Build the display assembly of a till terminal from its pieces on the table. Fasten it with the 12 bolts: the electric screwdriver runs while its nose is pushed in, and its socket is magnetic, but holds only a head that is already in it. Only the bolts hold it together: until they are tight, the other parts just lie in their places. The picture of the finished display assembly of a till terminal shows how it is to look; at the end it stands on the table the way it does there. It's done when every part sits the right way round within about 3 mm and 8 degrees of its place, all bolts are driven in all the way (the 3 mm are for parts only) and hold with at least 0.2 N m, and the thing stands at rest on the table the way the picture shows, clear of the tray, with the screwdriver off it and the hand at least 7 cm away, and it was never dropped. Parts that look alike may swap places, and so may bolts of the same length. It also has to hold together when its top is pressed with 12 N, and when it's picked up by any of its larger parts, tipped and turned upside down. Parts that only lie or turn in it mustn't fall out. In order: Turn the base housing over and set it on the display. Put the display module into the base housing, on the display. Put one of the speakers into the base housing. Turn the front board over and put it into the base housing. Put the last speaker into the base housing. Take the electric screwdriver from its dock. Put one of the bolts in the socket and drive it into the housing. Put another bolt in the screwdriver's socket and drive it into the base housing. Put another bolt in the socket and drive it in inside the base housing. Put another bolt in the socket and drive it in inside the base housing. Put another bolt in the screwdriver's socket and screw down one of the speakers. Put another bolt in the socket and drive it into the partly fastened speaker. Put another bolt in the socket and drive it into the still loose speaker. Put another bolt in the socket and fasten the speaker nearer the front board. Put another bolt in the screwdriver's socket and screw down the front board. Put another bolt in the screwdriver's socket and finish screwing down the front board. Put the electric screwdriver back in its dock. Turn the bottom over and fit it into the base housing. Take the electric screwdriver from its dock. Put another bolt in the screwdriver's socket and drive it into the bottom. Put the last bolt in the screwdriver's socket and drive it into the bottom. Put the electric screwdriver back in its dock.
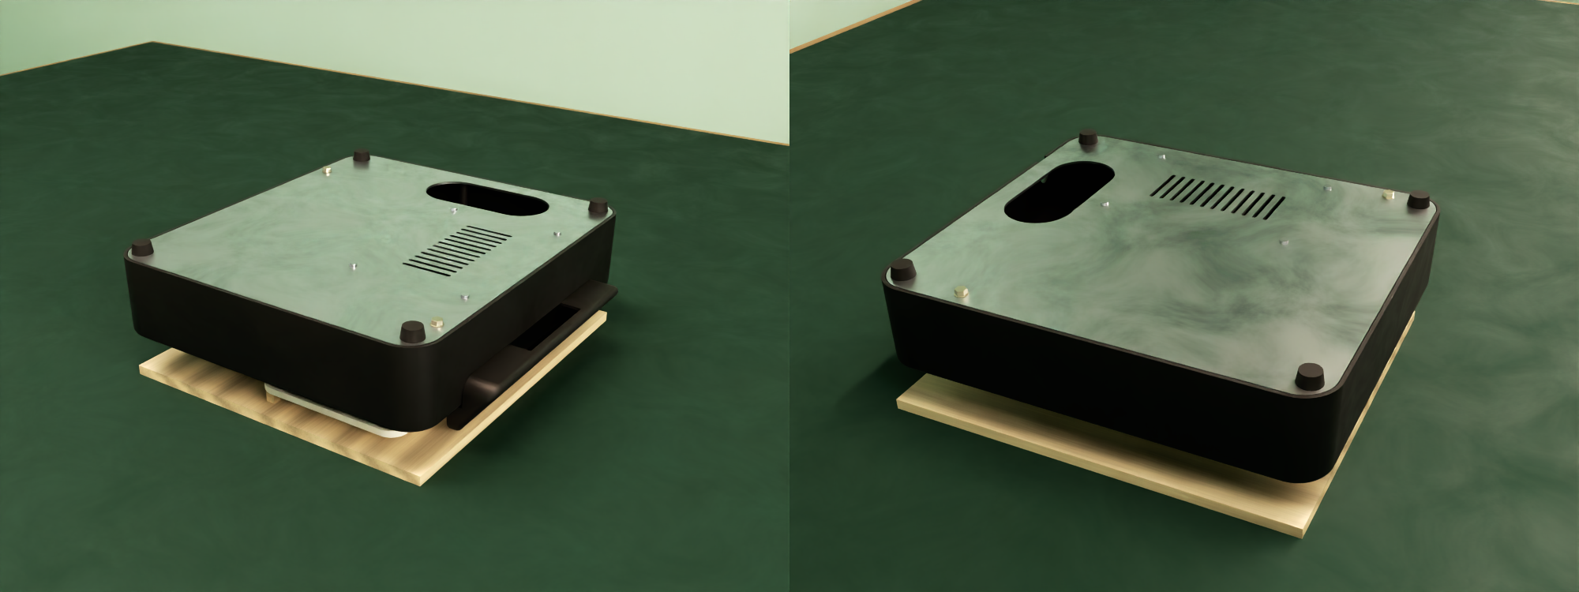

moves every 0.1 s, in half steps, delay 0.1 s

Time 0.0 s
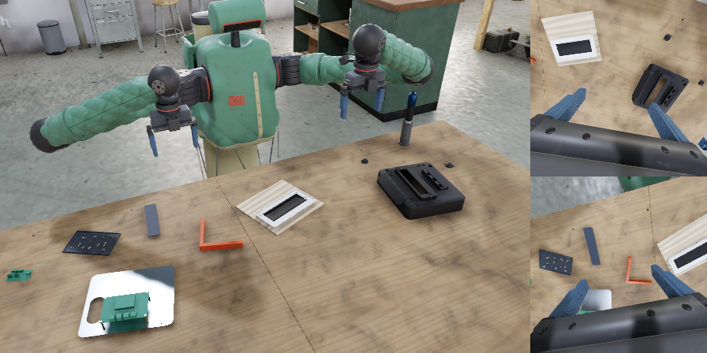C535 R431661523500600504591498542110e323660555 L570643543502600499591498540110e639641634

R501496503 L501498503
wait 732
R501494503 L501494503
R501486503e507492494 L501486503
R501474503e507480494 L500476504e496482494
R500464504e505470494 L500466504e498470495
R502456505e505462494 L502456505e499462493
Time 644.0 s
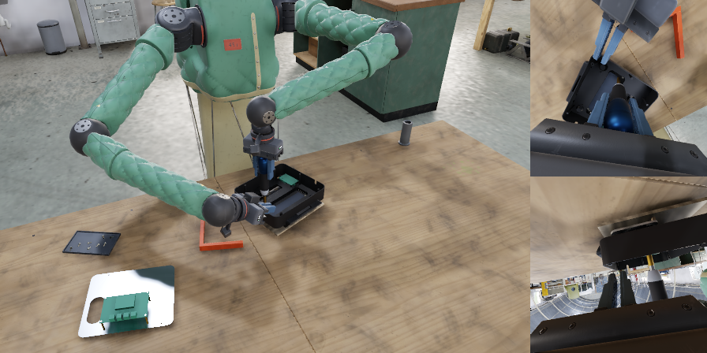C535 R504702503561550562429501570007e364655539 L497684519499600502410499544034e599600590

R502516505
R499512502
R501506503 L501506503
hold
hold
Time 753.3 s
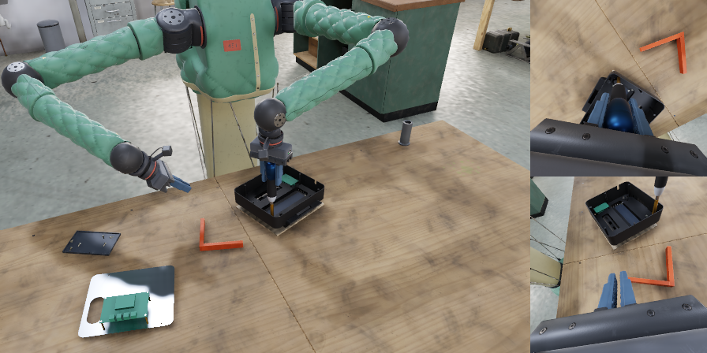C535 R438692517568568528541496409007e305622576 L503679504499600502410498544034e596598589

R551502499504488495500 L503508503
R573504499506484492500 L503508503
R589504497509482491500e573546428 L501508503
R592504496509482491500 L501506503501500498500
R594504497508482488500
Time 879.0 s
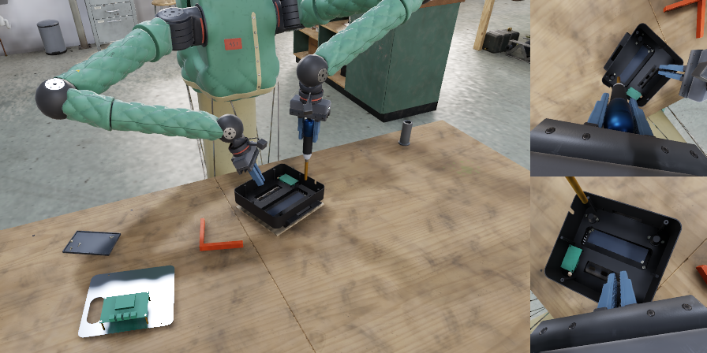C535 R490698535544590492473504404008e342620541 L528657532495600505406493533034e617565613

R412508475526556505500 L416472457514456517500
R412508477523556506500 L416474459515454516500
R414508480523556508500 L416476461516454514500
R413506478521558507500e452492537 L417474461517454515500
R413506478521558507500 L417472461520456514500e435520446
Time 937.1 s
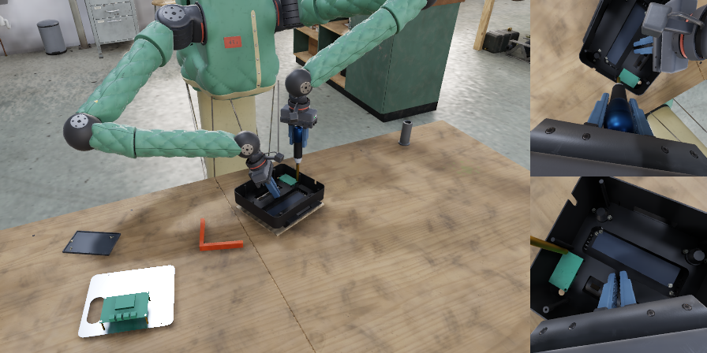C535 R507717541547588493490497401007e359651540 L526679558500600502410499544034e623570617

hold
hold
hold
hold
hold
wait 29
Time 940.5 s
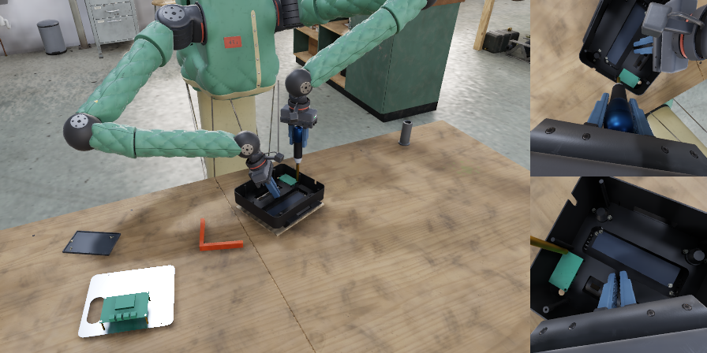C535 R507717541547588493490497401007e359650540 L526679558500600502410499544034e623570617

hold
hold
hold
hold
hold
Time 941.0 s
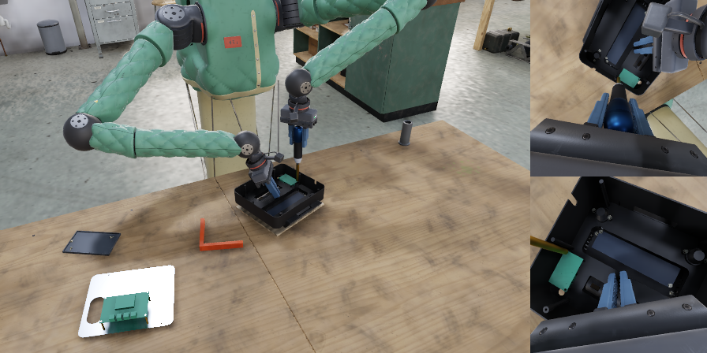C535 R507717541547588493490497401007e359650540 L526679558500600502410499544034e623570617

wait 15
L501498503
L501492503
L501490503
L501488503
L501486503
L501484503
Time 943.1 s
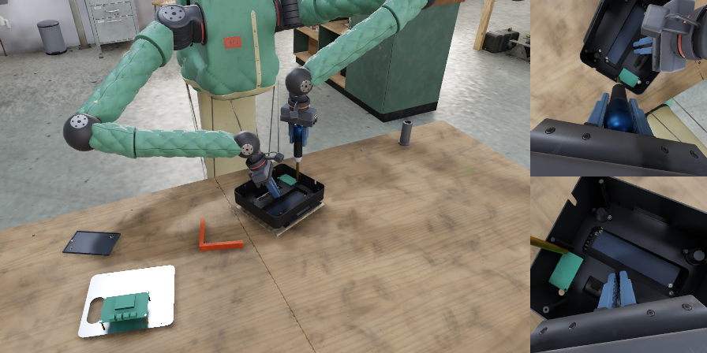C535 R507717541547588493490498401007e359650540 L526678558500600502410499544034e624569618

hold
hold
hold
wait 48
R499500502 L501492503
R495482502 L501474503
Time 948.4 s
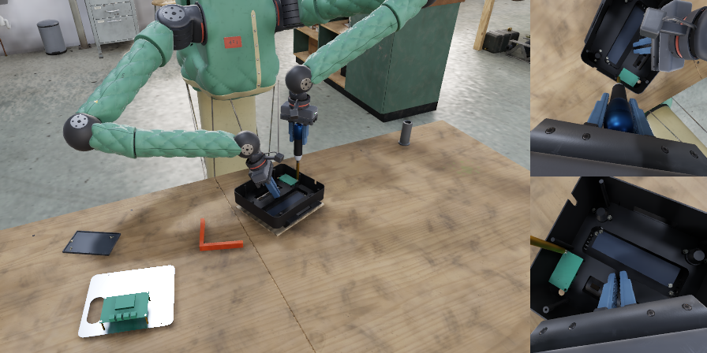C535 R507717541547588493490497401007e359650540 L526677558500600502410499544034e624568618

R489458504 L499452502e501480507
R482434505 L497432503499498502500
R472422503502504501500 L492422503498492504500
R456430495507514503500 L478418494497482507500e495474511
R440446488511522505504 L465420481497472512500
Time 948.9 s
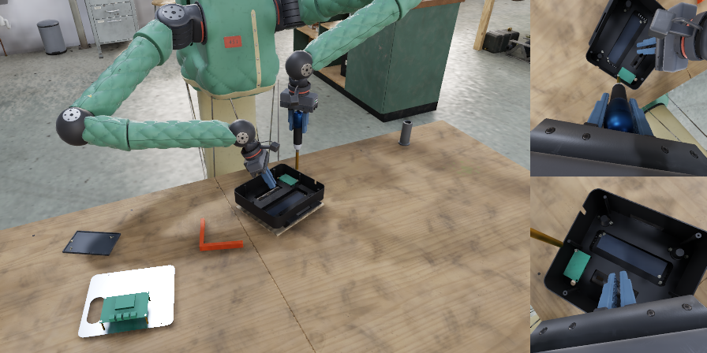C535 R502703541546589493487498401007e351642541 L524661558498600501408497540034e624559623

R421474479515532507500e443470524 L450426470496460518500
R411496472519540507500 L439434465496452522500
R406508470521544507500 L434438465497448525500e482492483
R406510470518544508500 L434440465499448526500
R406508470518544508500 L435438463500448529500
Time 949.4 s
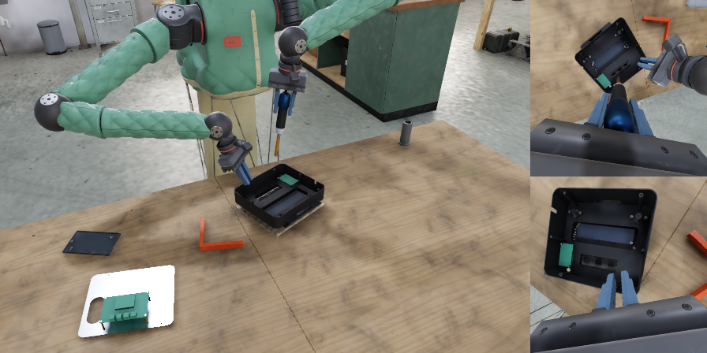C535 R479700533538592493454512412011e332635551 L509643548480598494402480500034e620554621

R407508472516544508500 L435440465504450530500e479496479
R406508470515546509500 L435440463506450529500
R406506470515546509500e456474533 L436440466508450530500
R406506470514546509500 L440442468508454530500
R406506470513546510500 L449450472507460528500
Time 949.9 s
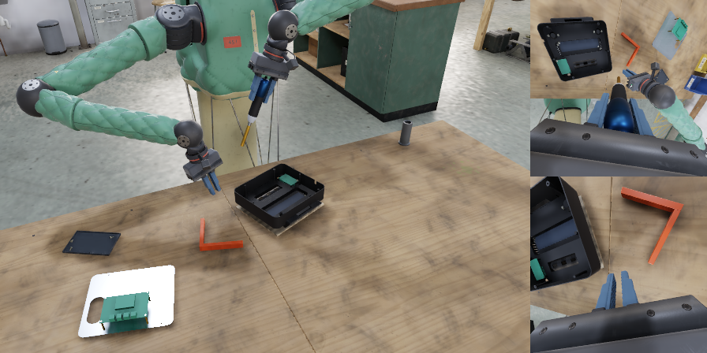C535 R455702525529596493423519439011e320629561 L492629539461591485419458458034e615551618

R406506470513546510500 L461458480506472520500
R410506471511546510500 L476474491505482513500
R405506472511548510500e470476532 L486482496505488509500e490502484
R409506473509546509500 L494488499502494505500
R407506472509546509500
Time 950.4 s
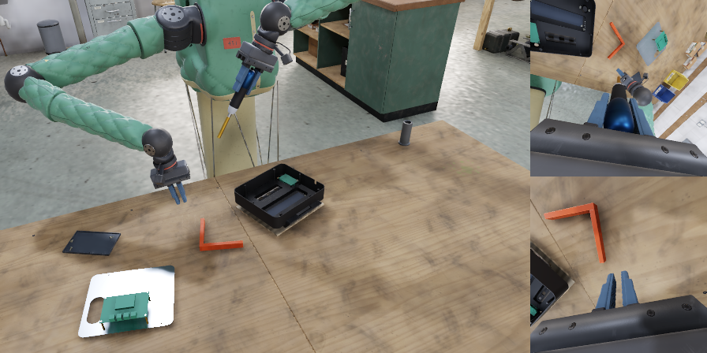C535 R427705515517598495402516486011e306620574 L482620534450584480440450437034e611548616

R405508472508546510500
R404506469507546510500
R406506470505546509500
R406506470504548511500
R406506470504548511500
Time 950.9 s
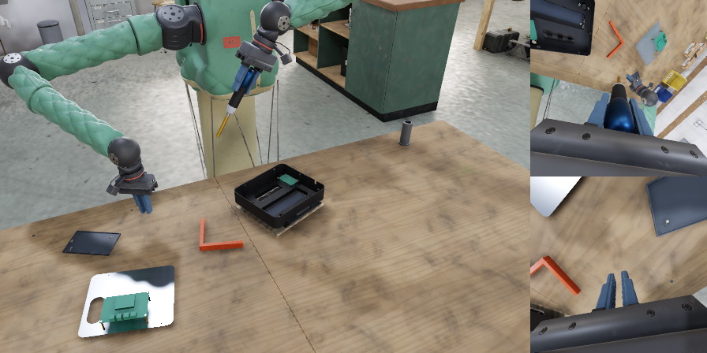C535 R403707507508600497404508526011e300616582 L482620534450584479441449437034e611548616

R406510470504546511500
R413518473502544510500
R431536482501534507500
R457548489500522504500
R479544497501512503500
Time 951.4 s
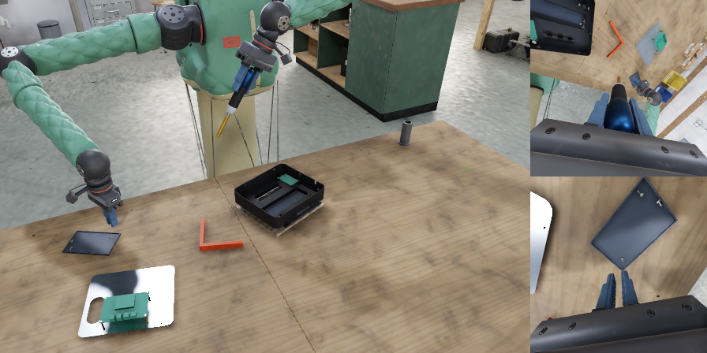C535 R379713499498600499422499563011e297613587 L482620534450584479441449437034e611548616

R491532500
R497520501
R501510503
L501494503
hold
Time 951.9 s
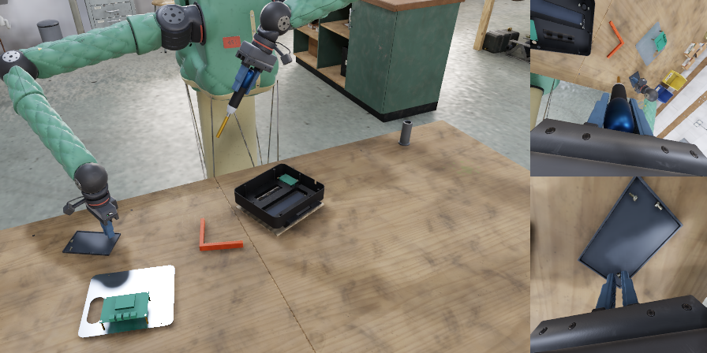C535 R376722498497600500426498567011e298616586 L482620534450584479441449437034e611548616

hold
hold
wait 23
R502502501
R502508501499500502500
R501510503
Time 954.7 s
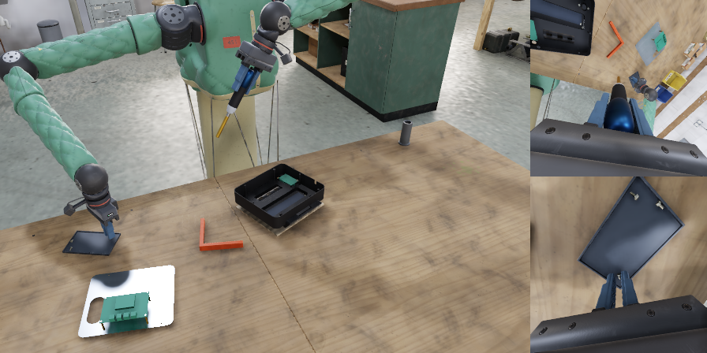C535 R376724498497600499426498567011e298616585 L482620534450584479441449437034e611548616

R499508502
R499504502
hold
hold
R502496501498500499489
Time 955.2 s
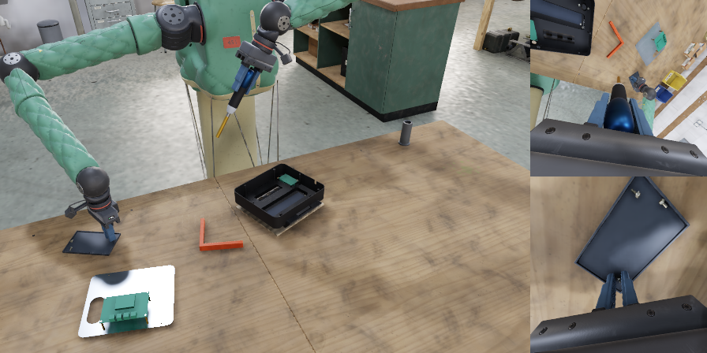C535 R376726498496600499426498567011e299617585 L482620534450584479441449437034e611548616

hold
hold
hold
R499494502
R497486501
R494480495
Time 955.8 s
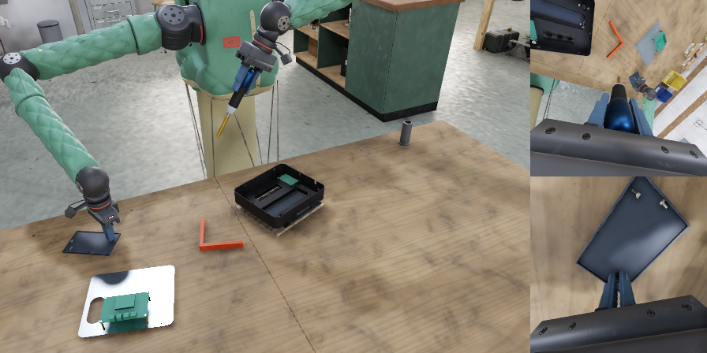C535 R376725498497600499426499567006e299617585 L482620534450584479441449437034e611548616

R489488490
R487500490
R493506492
R498506499e513508482
R501502503
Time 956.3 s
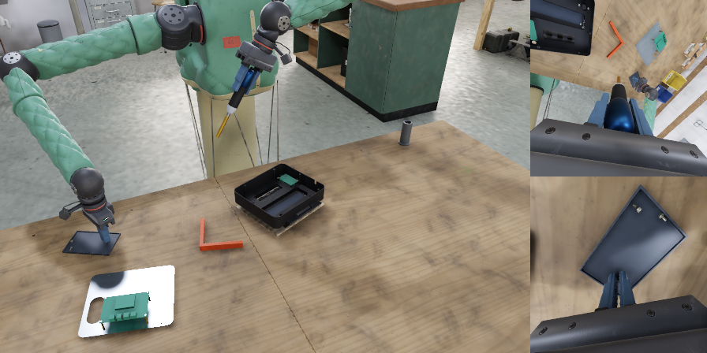C535 R373725495497600499426498567006e299616585 L482620534450584479441449437034e611548616

R499498502500500500514
R501498503500500500505
R501496503
hold
hold
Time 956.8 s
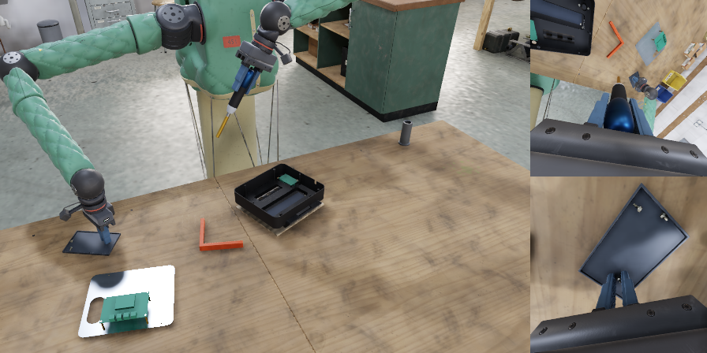C535 R373726495497600499426499567011e299616584 L482620534450584479441449437034e611548616

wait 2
R501488503
R501480503
R501482503
R501486503
hold
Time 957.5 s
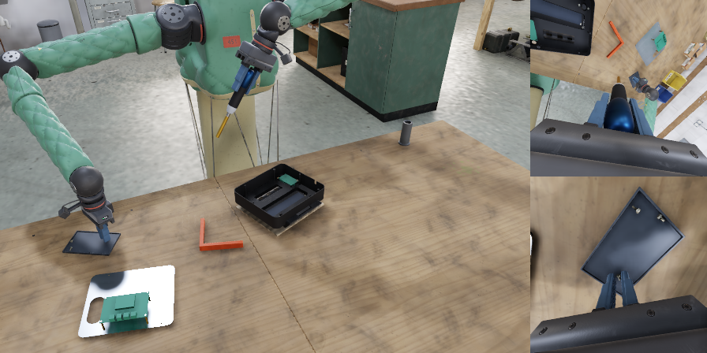C535 R373723495497600499426499567011e298615585 L482620534450584479441449437034e611548616

hold
hold
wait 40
R501492503 L499498502501500503500
R501478503 L494506489506500501500
R502460501 L487518470513502500500
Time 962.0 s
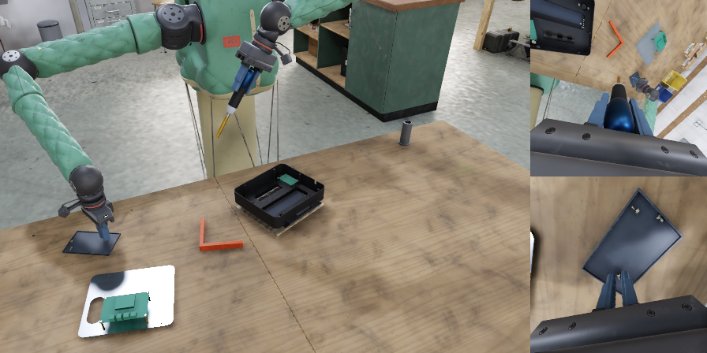C535 R373722495497600499426499567011e298615585 L482620534449584480441449437034e611548615

R500440500 L479530451520506500500
R500432504500500500503 L475540435526508501500
R509460513 L471544429529508500500
R519498520500496500500 L468546430529506500500
R514534517502496501495 L470540436527506499500
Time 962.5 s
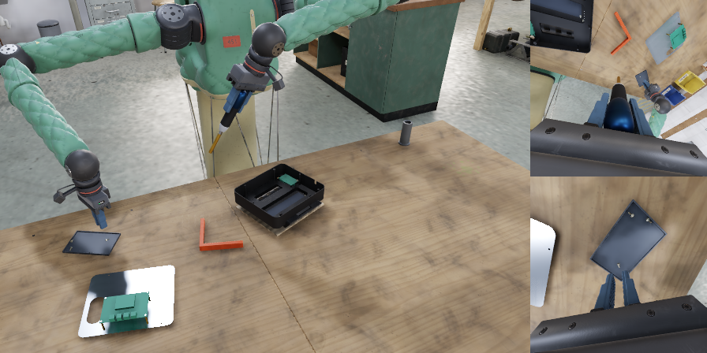C535 R374710497497600499425499567014e296612588 L475632517450586504437466430034e596566594

R507550510 L475536440524506500500
R502546505 L481528456518504499500
R503532503498500499504 L487518470513504500500
R501514503 L494506484506502501500
R500506504 L499502493502500501500
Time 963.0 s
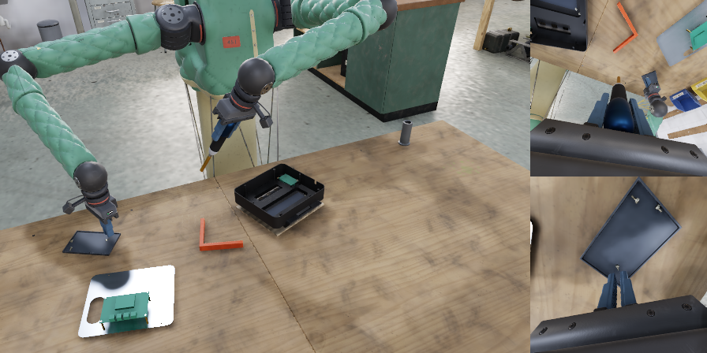C535 R376722498497600499424498566008e298615586 L469641503451584523433480428034e582577583

L501496498502500501500
hold
L501496503
hold
hold
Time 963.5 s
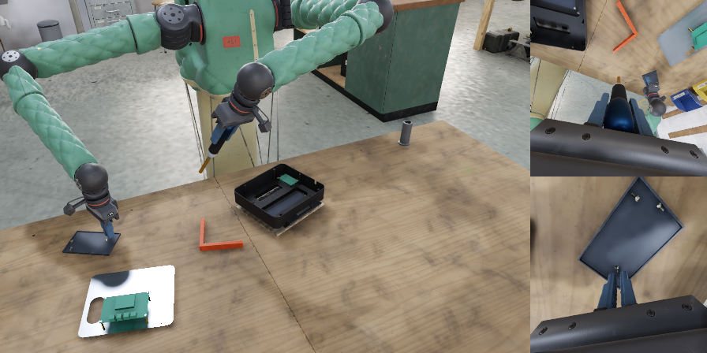C535 R376723498497600499425499566008e298615586 L469641502451584524433481428034e581578583

hold
hold
R501496503
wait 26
R501500503499502502500
R501508503
R501510503500502500500
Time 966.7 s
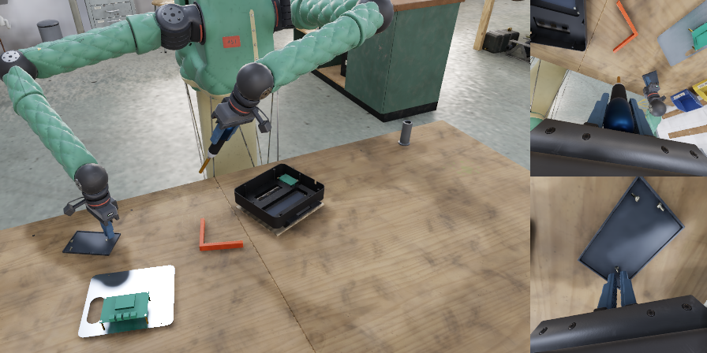C535 R376723498496600499425498566008e298616585 L469641502451584523433481428034e581578583

R502510501
R502506501
hold
R501498503500500500492
hold
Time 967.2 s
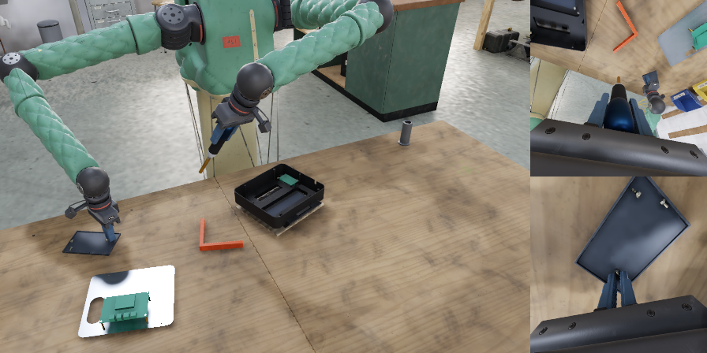C535 R376726498497600499426498567008e299616585 L469641502451584523433481428034e581578583

hold
hold
hold
hold
hold
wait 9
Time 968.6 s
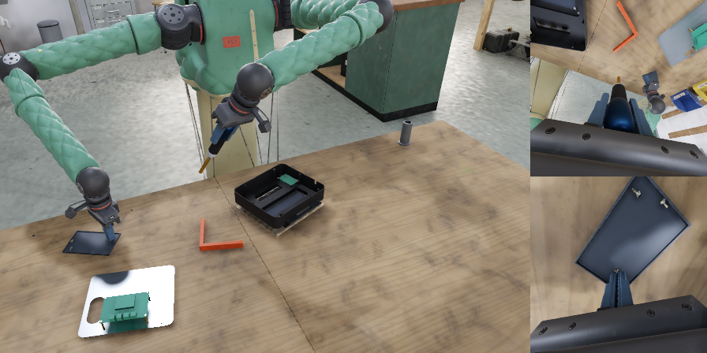C535 R376726498497600499426498567002e299616585 L469641502451584523433481428034e581578583

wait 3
R501486503
R501466503500498500500
R513446506497490497500
R530434512493476490500
R545438517491462487500
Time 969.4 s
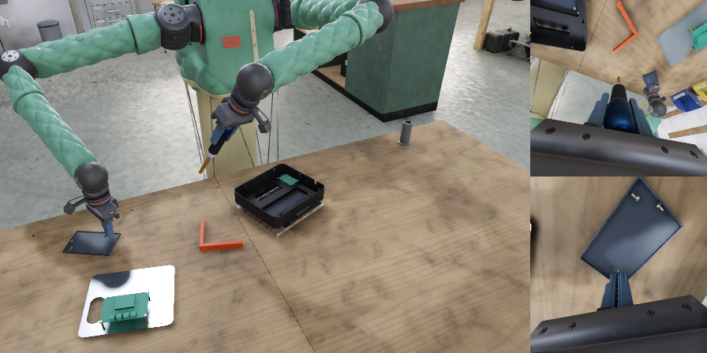C535 R378718499499600498422501562002e297613588 L469642502451584524433481428034e581578583

R556460522488450483500
R562480522484446482500
R564486523480444482500
R564486523477446483500
R562482524476448485500
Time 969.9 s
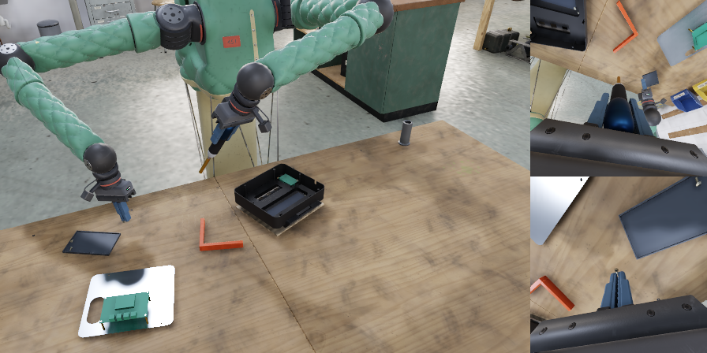C535 R394710504518597487403520517002e295610591 L469642502451584524433481428034e580578583

R562482524474446486500
R563482525473446487500
R563482525470450488500
R562484522467452489500
R562484522465450490500
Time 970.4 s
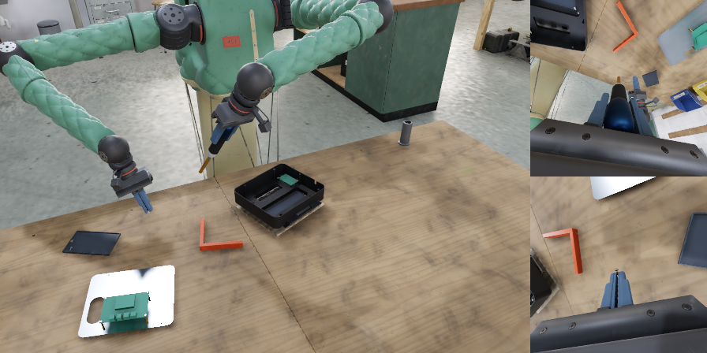C535 R411706510538589476412528463002e294610592 L469641502451584523433481428034e581578583

R562482524465452490500
R563482525464454492500 L495504506
R563482525459454492500 L483522512
R562478524459460494500 L475538517
R561474521462464496500 L467546520
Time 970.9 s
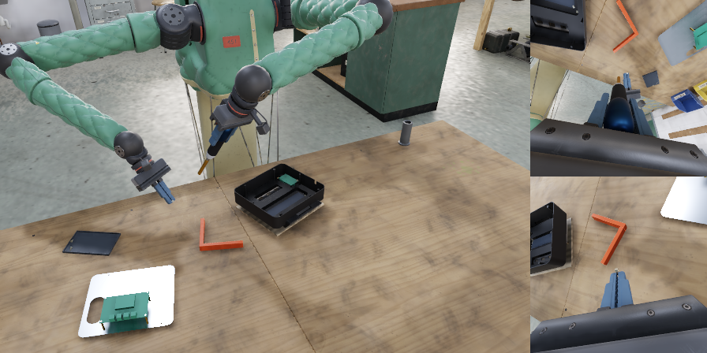C535 R426703516556577469437514423002e295611591 L467644503451584524433481428034e580579582

R553472514470472497500 L467544520
R538468504484484497500 L472538518
R521472498494494499500 L485524513
R512480499 L491512509500500500500
R508486502 L497502507
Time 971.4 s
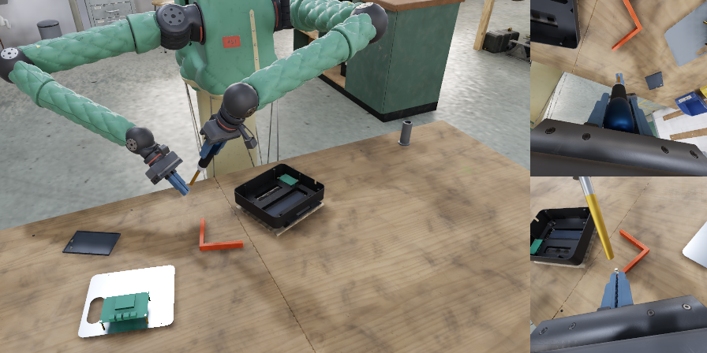C535 R437696518565568466455497411002e296614588 L459656507451584524433481428034e577584580

hold
hold
L501496503
hold
hold
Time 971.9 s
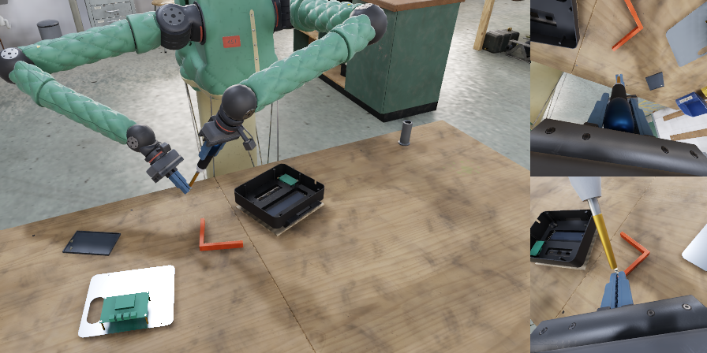C535 R438695517564568465455497411002e296614588 L458657507451584524433481428034e576585579

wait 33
R497494505
R494490508501500503500
R497486505
R503486503
R505488503
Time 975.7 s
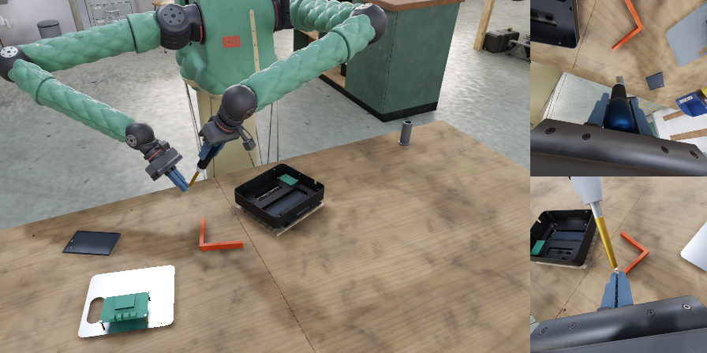C535 R437693518564569466455497411002e296613589 L458657508451584524433481428034e576585579

R506490501
R504492502
hold
hold
R502494501
R504496502
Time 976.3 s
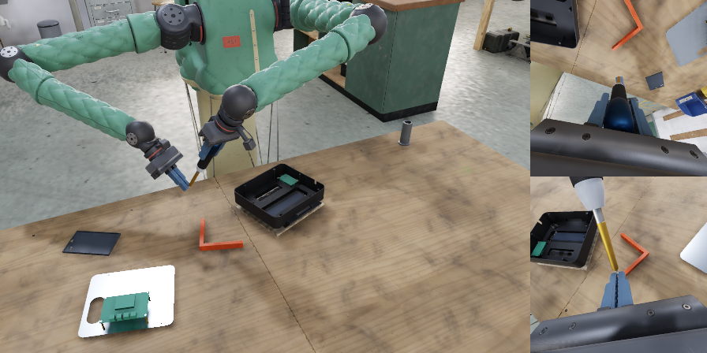C535 R438692518564569466455497411002e296613589 L458657507451584524433481428034e576585579

R505496503
hold
R505494504
L500496504494512504500
R503492503 L500496504485526509500
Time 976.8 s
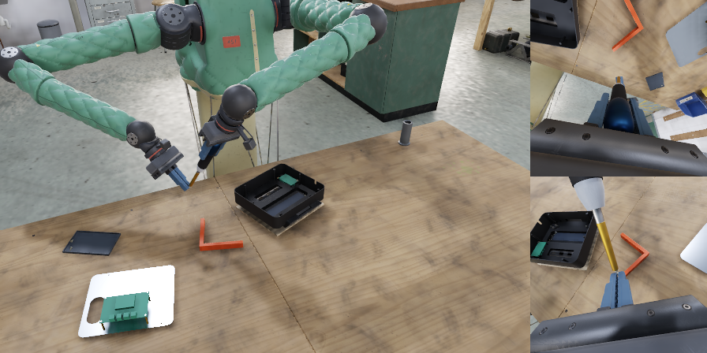C535 R438692518563569466455497411002e296613588 L459657507451584524431479431034e576585579

L500498504479538512500
L501498503474548514500
L500498504471554515500
L500500504470556517500
L500498504470554517500
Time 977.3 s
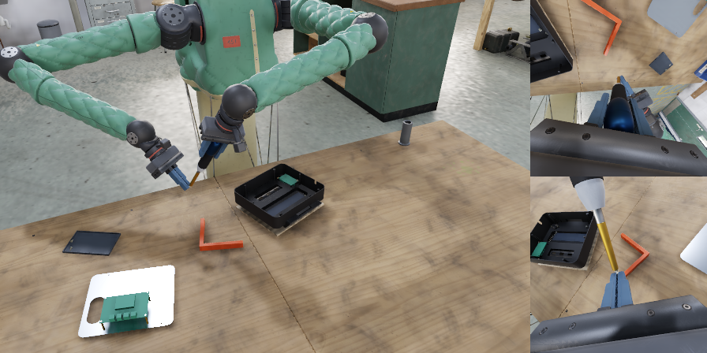C535 R438691518563569466455497411001e296613588 L459657507452584525413457475034e578593579

L500498504470554517500
L498498504470554517500
L500498504473550516500
L500498504476542513500
L500498504482532509500
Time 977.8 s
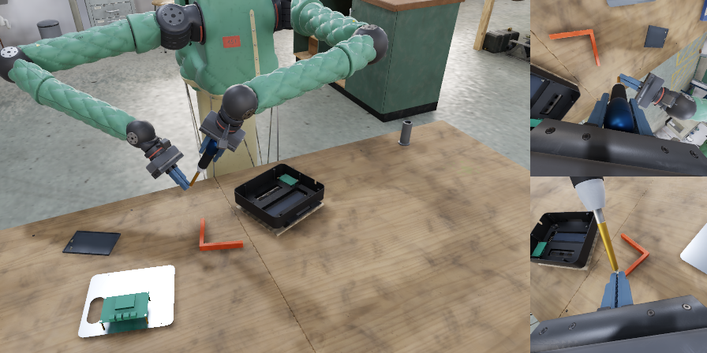C535 R438691518563569466455497411002e296613588 L458657506452584526419446525034e579600579

L500498504490518507500
hold
hold
L498496504500500500500
hold
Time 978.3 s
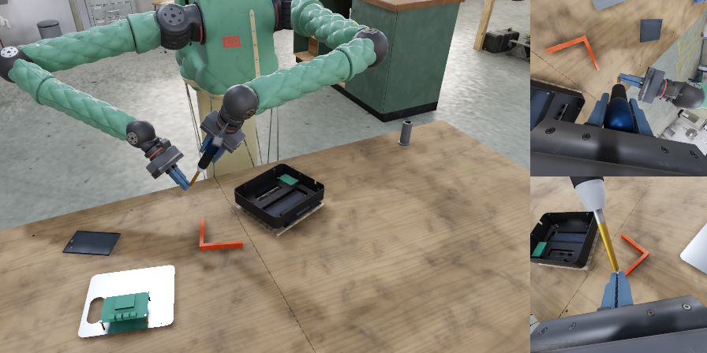C535 R438691518563569466455497411002e296613588 L458657506452584526424446537034e579602579

hold
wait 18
R501498503
R500502504
R497504505
R497502505
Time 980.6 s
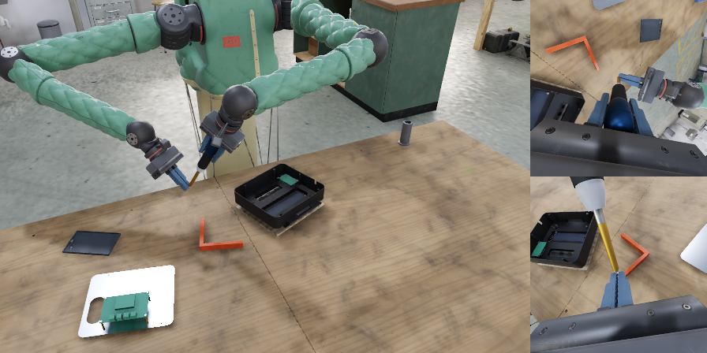C535 R438692518564569466456497410002e296613588 L458657507452584526424446537034e579602579

R498500504
L503494503
hold
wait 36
R503496503497500501500
R505494503497498503500
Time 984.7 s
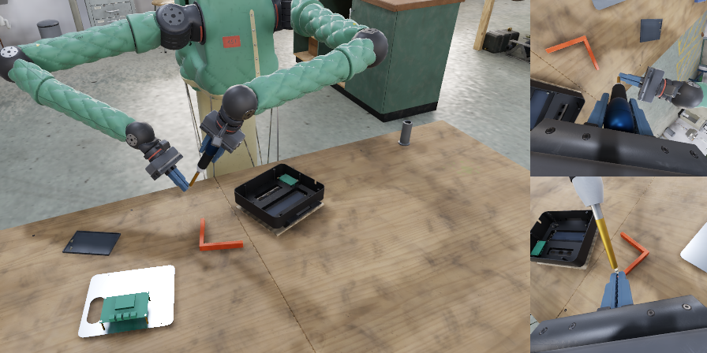C535 R438693518564569466455497411002e296613589 L458657507452584526424446537034e579602579

R505492503
R506490501
R504492502
R503494503
hold
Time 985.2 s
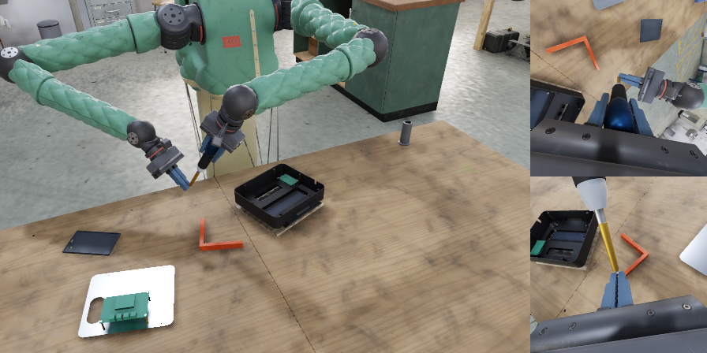C535 R438692517563570466456495410002e296613588 L458657506452584526424446537034e579602579

R501494503
R502494501
hold
R504496502
R505496504
L500498504505492498500
